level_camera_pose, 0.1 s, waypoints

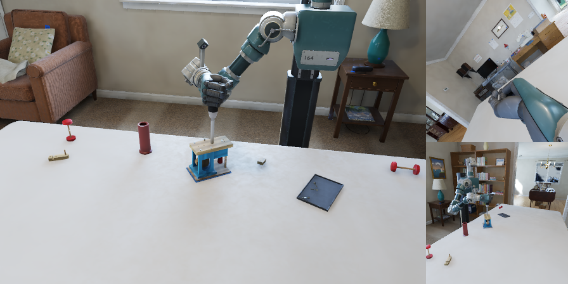R 68 367 892, 87 9 -49, -49 -7 -87, 0, tips 35 65 102, 20 41 65, 5 39 66, -9 34 65, -22 30 63. Base. Camera 662, 1 51 86, 100 -1 0
R517592473587509451451493413000t500500500i500500500m500500500r500500500l500500500 B500500500

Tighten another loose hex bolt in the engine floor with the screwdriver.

R517592473587507451451493413001t499502500i500505490m500505489r499504480l499511485
